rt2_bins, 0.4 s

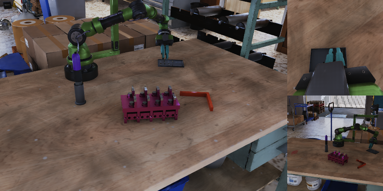R 113 454 51, 58 -31 -75, -47 -88 1, 11. Camera 1270 -463 631, -72 49 -49, 55 84 2

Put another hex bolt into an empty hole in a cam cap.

0 127 129 116 131 128 127 225
